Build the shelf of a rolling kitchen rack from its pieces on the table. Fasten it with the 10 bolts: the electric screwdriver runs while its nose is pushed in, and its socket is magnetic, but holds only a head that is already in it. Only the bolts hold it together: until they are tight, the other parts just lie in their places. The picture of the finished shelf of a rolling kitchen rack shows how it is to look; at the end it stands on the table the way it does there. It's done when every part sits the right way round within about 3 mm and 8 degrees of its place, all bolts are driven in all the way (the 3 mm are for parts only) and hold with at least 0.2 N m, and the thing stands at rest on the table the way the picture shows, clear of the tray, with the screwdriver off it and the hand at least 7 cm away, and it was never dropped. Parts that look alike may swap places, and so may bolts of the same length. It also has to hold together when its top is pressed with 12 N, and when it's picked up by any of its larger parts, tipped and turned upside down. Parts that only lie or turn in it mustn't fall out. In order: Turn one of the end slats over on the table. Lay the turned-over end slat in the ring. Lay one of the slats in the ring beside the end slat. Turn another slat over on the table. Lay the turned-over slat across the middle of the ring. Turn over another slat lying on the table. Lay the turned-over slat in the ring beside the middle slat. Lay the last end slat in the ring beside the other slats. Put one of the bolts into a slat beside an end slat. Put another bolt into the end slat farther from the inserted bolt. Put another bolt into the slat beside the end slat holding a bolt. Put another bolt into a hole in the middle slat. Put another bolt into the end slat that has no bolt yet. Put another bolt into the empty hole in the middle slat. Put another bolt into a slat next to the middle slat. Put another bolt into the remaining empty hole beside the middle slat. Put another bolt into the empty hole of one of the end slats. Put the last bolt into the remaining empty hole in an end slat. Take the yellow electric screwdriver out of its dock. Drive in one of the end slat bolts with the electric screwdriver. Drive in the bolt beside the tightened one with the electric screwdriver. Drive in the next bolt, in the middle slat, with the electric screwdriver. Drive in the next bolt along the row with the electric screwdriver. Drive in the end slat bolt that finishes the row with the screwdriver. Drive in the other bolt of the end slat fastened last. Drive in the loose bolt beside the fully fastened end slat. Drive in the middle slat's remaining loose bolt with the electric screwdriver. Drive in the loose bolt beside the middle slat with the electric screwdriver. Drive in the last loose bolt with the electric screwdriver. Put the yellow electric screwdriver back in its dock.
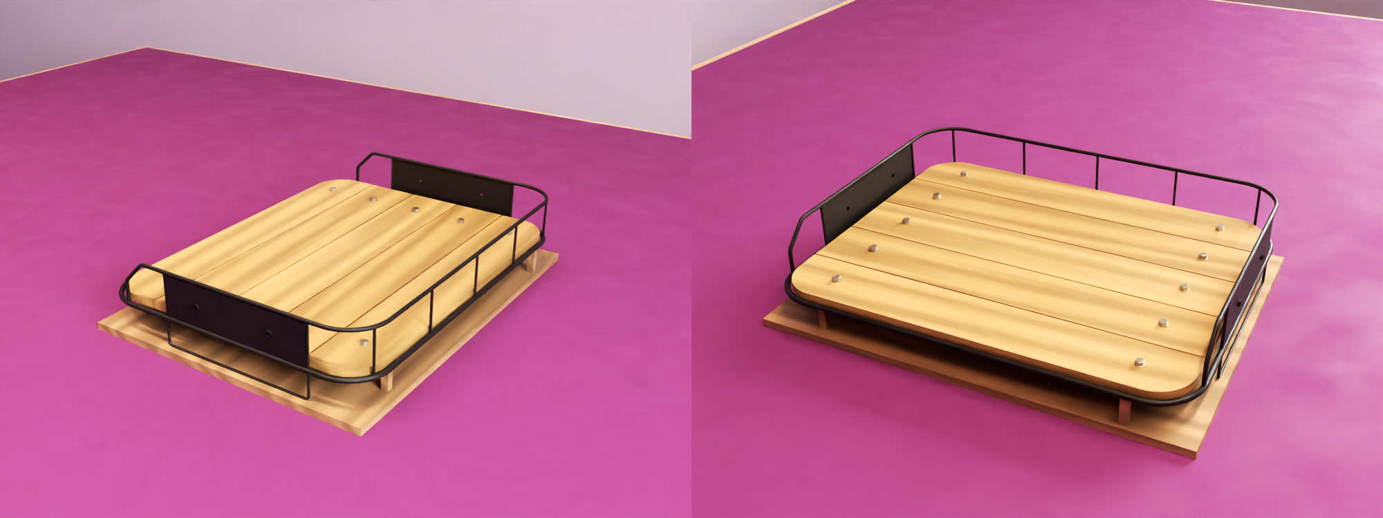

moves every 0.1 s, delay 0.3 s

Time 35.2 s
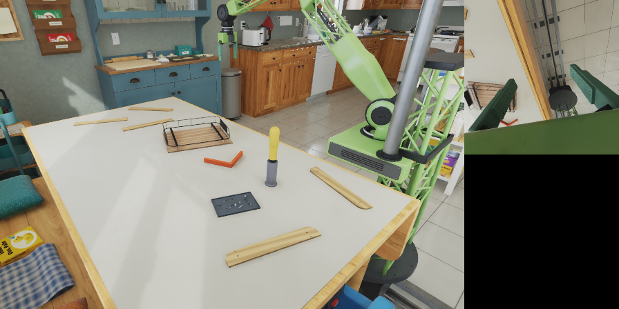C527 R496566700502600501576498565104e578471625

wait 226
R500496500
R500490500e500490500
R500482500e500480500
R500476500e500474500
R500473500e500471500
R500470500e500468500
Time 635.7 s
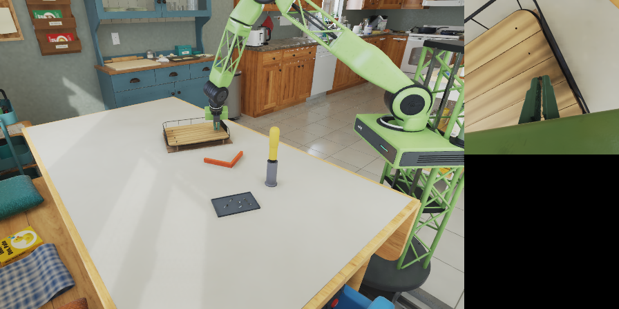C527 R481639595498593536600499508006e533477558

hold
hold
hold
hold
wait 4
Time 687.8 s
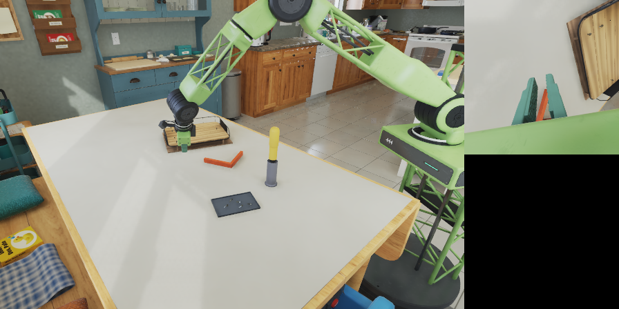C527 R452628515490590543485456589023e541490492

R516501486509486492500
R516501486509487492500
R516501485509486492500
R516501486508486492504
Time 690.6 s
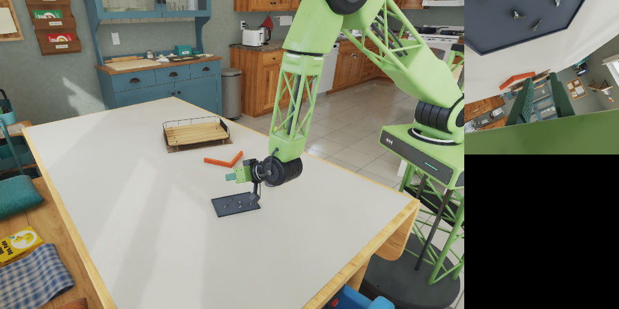C527 R497629465437550560424479438030e557484438

R515506481506483496500
R515508481506483497500
R515509480505484497500
R512512482504486497500
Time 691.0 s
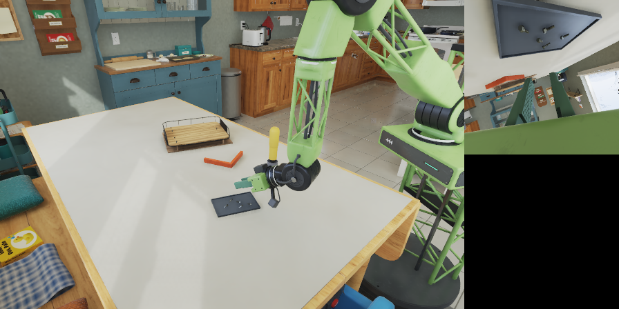C527 R505632455425549545444491418030e560484431

R509514488503489498500
R505516493502494499500
R503513497
R501508499500499500500
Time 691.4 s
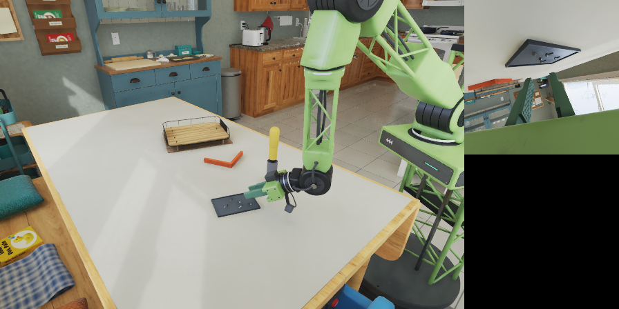C527 R510636448419549533461498408030e560487427

hold
R500501501
hold
hold
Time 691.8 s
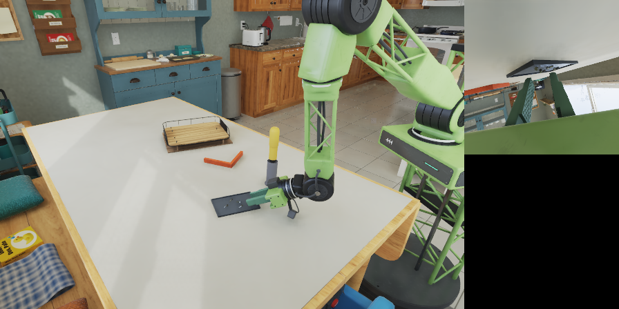C527 R511640447418549531465500406030e557493425

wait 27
R500501500500500500480
R500503501500501500500
R500504502
R500506502500501500500
R500506502500501500500
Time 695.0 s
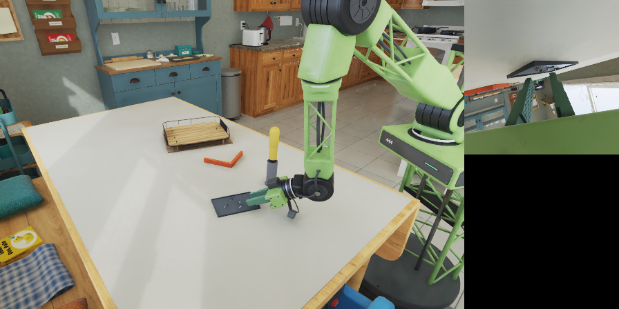C527 R511641447419549531464499407016e557494425

R499506501500501500500
R499505501
R499504500
R499503500
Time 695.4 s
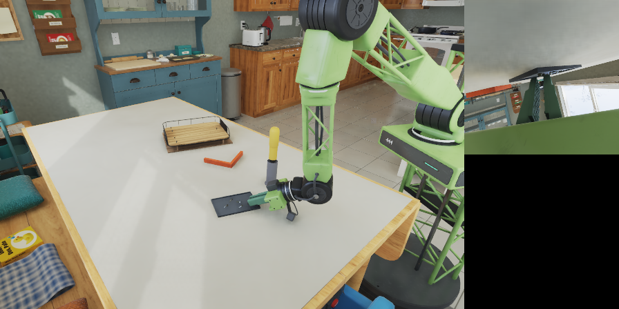C527 R511644448419549532463499407010e556496424

R499502499
R499502499500500500490
hold
hold
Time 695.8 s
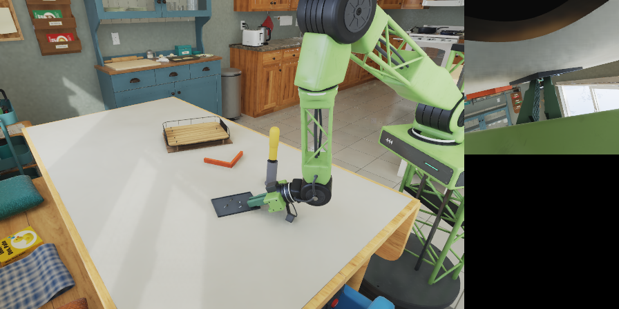C527 R511645448419549533462500407010e555497424

hold
hold
hold
hold
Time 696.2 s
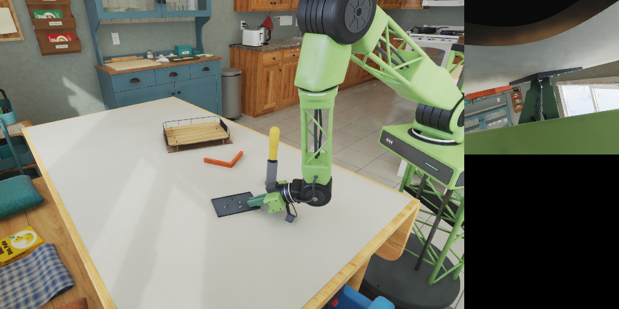C527 R511645448419549533462500407006e555497424

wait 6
R500501500
R500500500
R500498500
R500497500
R500493500
R500488500
R500479500
R500471499
